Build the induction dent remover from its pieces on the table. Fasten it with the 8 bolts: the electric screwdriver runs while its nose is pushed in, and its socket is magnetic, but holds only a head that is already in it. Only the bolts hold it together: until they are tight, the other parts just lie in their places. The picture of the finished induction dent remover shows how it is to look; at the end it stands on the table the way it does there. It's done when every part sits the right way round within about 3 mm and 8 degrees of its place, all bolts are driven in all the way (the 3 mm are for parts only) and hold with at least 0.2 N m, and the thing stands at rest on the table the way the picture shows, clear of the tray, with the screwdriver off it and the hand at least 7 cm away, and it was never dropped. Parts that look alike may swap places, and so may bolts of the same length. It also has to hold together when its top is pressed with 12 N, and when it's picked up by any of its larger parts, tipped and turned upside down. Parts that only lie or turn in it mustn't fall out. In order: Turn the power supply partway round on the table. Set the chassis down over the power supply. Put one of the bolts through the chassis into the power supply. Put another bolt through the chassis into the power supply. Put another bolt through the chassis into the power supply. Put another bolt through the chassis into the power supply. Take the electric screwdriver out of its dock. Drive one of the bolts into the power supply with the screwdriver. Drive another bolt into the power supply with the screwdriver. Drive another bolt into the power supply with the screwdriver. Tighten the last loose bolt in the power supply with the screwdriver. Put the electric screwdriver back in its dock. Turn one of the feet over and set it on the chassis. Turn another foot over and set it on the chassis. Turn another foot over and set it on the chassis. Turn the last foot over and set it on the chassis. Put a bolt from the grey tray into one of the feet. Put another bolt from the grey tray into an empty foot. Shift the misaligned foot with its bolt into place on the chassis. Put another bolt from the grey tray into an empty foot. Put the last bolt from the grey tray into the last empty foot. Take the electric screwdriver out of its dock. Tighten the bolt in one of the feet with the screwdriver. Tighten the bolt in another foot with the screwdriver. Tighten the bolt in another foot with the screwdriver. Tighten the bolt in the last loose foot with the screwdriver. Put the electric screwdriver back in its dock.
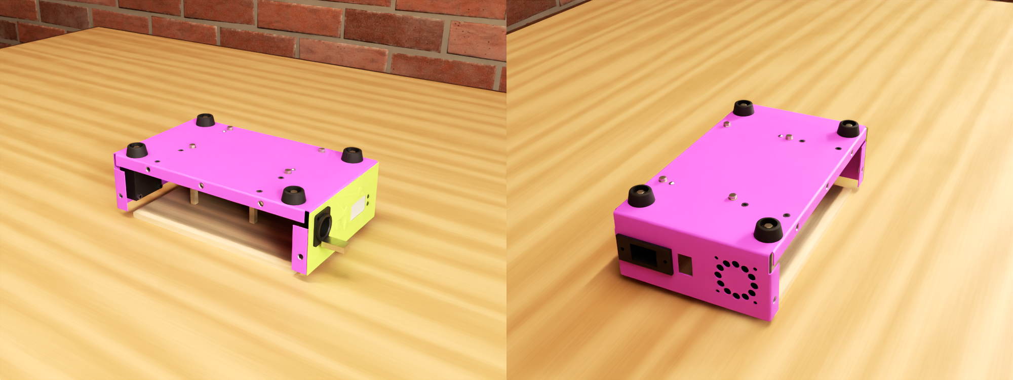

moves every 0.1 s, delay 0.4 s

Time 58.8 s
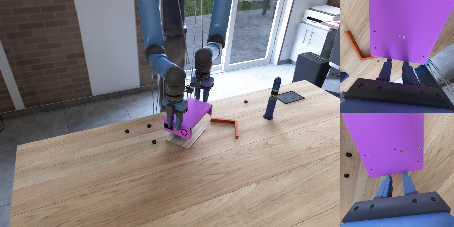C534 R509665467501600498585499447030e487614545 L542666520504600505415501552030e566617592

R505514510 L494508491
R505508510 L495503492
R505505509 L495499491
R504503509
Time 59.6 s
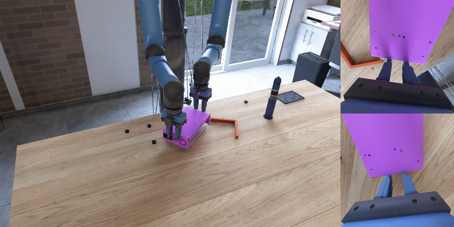C534 R509677467501600499585499447030e487614545 L542677520503600504415501552030e566617593

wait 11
R504503509 L495496491
R505504510 L495497492
R504505510504500498500 L495496492497500501500
R504505510 L495496491
R504504509 L494498491
R505504509 L494499491
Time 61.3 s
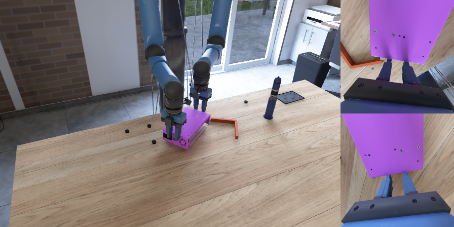C534 R509677467501600499585499447030e487614545 L542678520503600504415501552030e566617593

R505504510 L494498490
R504504510 L494497490
R504504510 L494497490
R505504510 L494497490
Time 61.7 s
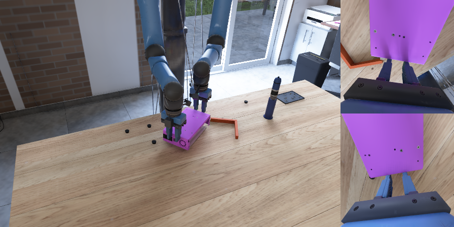C534 R509679467501600499585499447030e487614545 L542679520504600505415501552030e566617593

L494497490
hold
hold
R505504510
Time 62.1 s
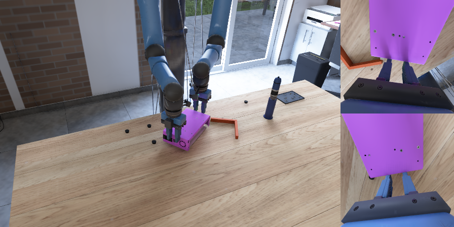C534 R509680467501600499585499447030e487614545 L542680520504600505415501552030e566617593

hold
hold
R505505509504500498500
hold
hold
L494496490497500501500
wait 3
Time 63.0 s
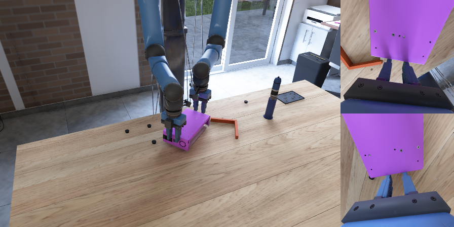C534 R509680467501600500585499447030e487613544 L542680520504600505415501552030e566617593

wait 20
R504504508 L495497492
R503504506 L496496494
R500503503 L498495497
R498501500 L500495500
R496492496 L503488503
R496479493 L506479506
